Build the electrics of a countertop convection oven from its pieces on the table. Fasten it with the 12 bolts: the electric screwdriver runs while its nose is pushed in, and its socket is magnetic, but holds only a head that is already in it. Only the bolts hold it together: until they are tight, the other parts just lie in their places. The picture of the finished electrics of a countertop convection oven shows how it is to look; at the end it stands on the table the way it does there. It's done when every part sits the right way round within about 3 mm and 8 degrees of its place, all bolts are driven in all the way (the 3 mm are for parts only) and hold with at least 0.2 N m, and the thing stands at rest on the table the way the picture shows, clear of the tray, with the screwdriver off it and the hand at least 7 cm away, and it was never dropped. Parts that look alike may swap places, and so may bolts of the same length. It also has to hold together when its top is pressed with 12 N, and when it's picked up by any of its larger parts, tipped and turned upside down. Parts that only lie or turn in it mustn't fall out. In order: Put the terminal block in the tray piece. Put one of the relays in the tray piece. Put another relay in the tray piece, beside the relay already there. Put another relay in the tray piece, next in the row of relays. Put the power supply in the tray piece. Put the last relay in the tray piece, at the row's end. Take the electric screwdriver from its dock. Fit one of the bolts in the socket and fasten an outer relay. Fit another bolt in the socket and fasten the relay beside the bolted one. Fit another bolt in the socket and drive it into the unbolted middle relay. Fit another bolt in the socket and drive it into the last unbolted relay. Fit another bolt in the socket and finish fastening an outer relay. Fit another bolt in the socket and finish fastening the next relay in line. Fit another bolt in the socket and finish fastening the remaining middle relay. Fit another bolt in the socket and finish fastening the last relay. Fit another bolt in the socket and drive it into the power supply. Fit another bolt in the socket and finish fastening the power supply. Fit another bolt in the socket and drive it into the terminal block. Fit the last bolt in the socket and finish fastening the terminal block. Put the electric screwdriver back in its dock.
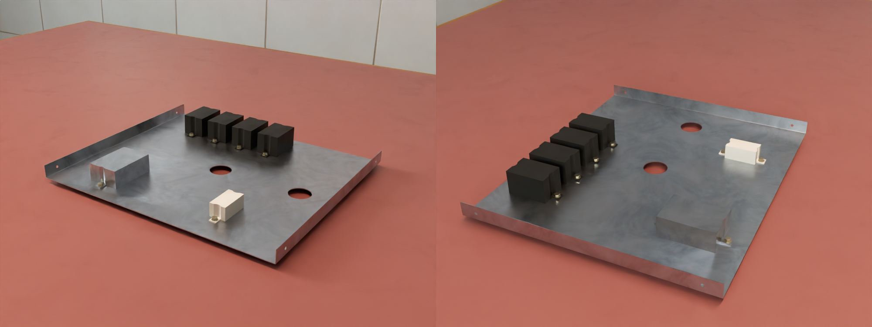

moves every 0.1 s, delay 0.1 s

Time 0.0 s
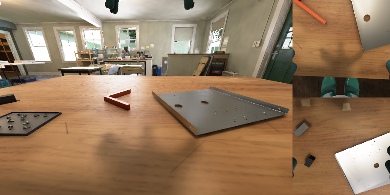C521 R589475290500600500400500508126t500425646i512574647m488574647e624424224 L501475314500600500600500492126t500575645i512426647m488426647e429435306 E504521

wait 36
E500504
E498524
E494555
E491586
E489605
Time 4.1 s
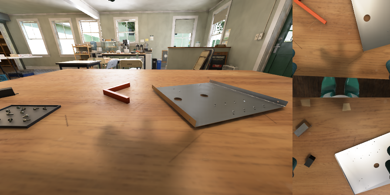C524 R588473287500600500400500508126t500425646i512574647m488574647e623421221 L500473311500600500600500492126t500575645i512426647m488426647e428433303 E503526

E489604
E491583
hold
hold
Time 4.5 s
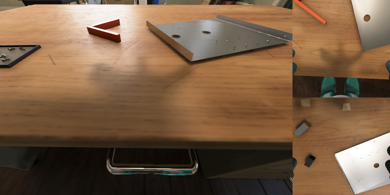C548 R591466298500600500400500501126t500425646i512574647m488574647e630414234 L501466316500600500600500499126t500575645i512426647m488426647e430426304 E500550

hold
hold
hold
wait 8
E500488
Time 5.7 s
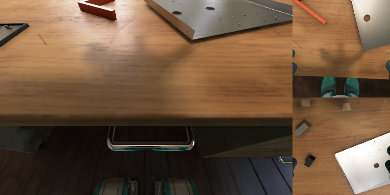C555 R586461302500600500400500500126t500425646i512574647m488574647e626410239 L497461320500600500600500500126t500575645i512426647m488426647e425421306 E500555

E500462
E500430
E500406
E500400
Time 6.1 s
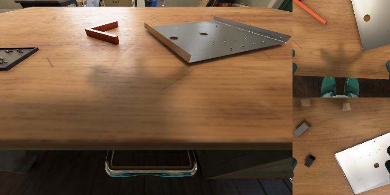C547 R590466299500600500400500500126t500425646i512574647m488574647e630415236 L500466316500600500600500500126t500575645i512426647m488426647e429426303 E500544

E500415
E500447
hold
hold
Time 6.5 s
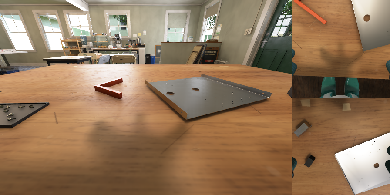C526 R584472292500600500400500502126t500425646i512574647m488574647e623420229 L495472312500600500600500498126t500575645i512426647m488426647e423432299 E500525

hold
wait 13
R500501500 L500501500
Re501494500 L500502500e499496500
R500501500e501488500
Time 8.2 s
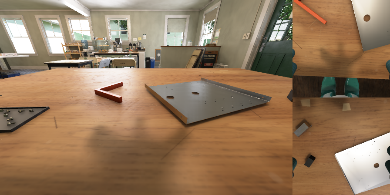C525 R584473292500600500400500502126t500425646i512574647m488574647e623421229 L495473311500600500600500498126t500575645i512426647m488426647e423432299 E500524

Re500484500 Le498489498
Re500483500 Le498490498
Re499481500 L500500500e498489498
R500500500e498481500 Le499489497
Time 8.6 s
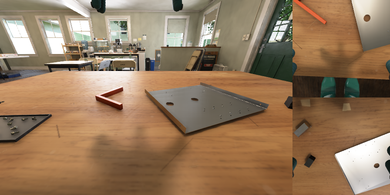C524 R586479295500600500400500500126t500425646i512574647m488574647e626421233 L496479313500600500600500500126t500575645i512426647m488426647e424434299 E500524

R500499500e498485499 L500500500
L500499500
hold
hold
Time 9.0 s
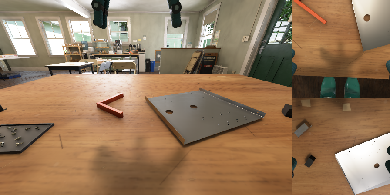C525 R581486296500600500400500501126t500425646i512574647m488574647e620422233 L492486315500600500600500500126t500575645i512426647m488426647e419438300 E500524

hold
hold
hold
hold
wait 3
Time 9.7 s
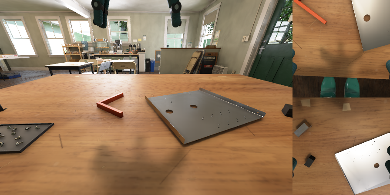C525 R581486296500600500400500501126t500425646i512574647m488574647e620422233 L492486315500600500600500500126t500575645i512426647m488426647e419438300 E500524

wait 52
Rt500502500i500499500m500499500
R504502499500499500500t500504501i500497501m500497501
R510505498500498500500t500509503i500493502m500493502
R520509497500496500500t500519505i500485504m500485504e510509492
R529514496500494500500t500531505i500475505m500475505e504499484
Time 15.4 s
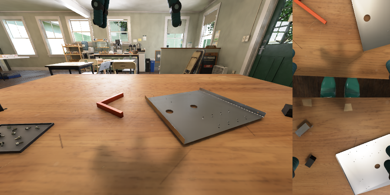C525 R583487296500600500400500499124t500429647i512571648m488571648e622425232 L492486315500600500600500500126t500575645i512426647m488426647e419438300 E500524

R536517495500492500500t500524502i500481503m500481503
R540520494500490500500t500523499i500481501m500481501
R545520495500490499500t500508498i500493499m500493499
R548521494500490499500t500513496i500488498m500488498
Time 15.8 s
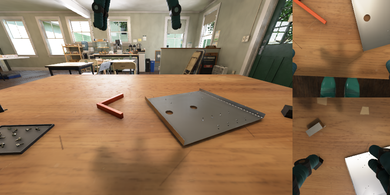C524 R605493293499600500401499487070t500460651i512547652m488547652e630422224 L499485313500600500600500500126t500575645i512426647m488426647e427436298 E500524

R549521494500489500500t500506496i500493497m500493497
R549521494500489500500t500518492i500480494m500480494
R548521495500490499500t500511494i500484493m500484493
R548520495500490499500t500502498i500492497m500492497
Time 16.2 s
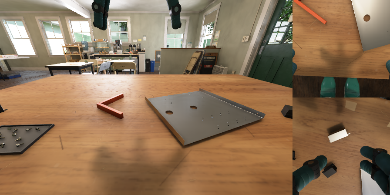C525 R619504291499600500404499472043t500473646i512533648m488533648e622423220 L492487314500600500600500500126t500575645i512426647m488426647e419438300 E500524

R547520494500489499500t500486502i500509500m500509500
R546520495501489499500t500479503i500517502m500517502
R544520496500489499500
R543521496500489499500
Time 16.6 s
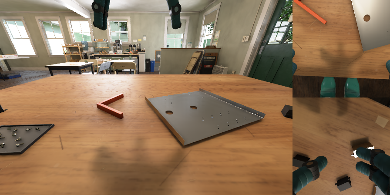C525 R640513289500600500410500457047t500467645i512532646m488532646e624426222 L492487314500600500600500500126t500575645i512426647m488426647e419438300 E500524

R545522495500490499500
R548522494500490499500
R548522494500489500500
R548522494500489500500
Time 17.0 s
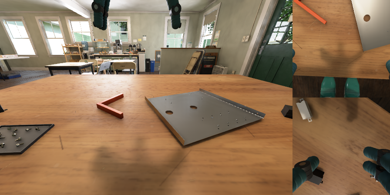C525 R660523287500600500418500443064t500459646i512540646m488540646e628434226 L492487314500600500600500500126t500575645i512426647m488426647e419438300 E500524

R544520495500490499500
R538518496501491499500
R528513496501493499500
R518508497500496499500
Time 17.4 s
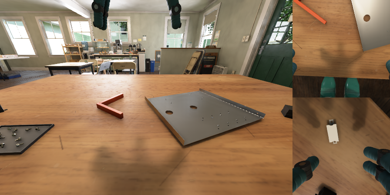C525 R679531284499600500427499431064t500459646i512540646m488540646e632445233 L492487314500600500600500500126t500575645i512426647m488426647e419438300 E500524

R510504499500498499500
hold
hold
hold
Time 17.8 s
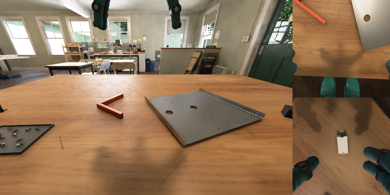C525 R684534283500600500430500428064t500459646i512540646m488540646e633450235 L492487314500600500600500500126t500575645i512426647m488426647e419438300 E500524

hold
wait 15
Rt500501500i500499500m500499500
R500502499t500503500i500498500m500498500
R501505499t500507499i500495500m500495500
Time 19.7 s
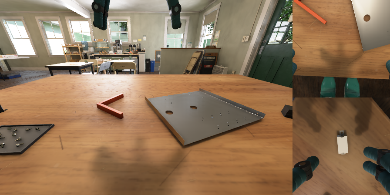C525 R684534283500600500430500429063t500459646i512540646m488540646e633449235 L492487314500600500600500500126t500575645i512426647m488426647e419438300 E500524

R501510498500499500500t500510499i500492500m500492500
R502514498500498500500t500511498i500491499m500491499
R501517498t500508499i500492499m500492499
R500520499500499500500t500509499i500491499m500491499
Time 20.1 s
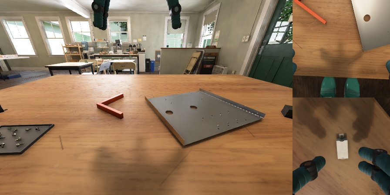C525 R685539283500600500431500427044t500470644i512531646m488531646e633451236 L492487314500600500600500500126t500575645i512426647m488426647e419438300 E500524

R500519499
R500515499t500507499i500493499m500493499
R500510500t500494502i500504501m500504501
R501505500
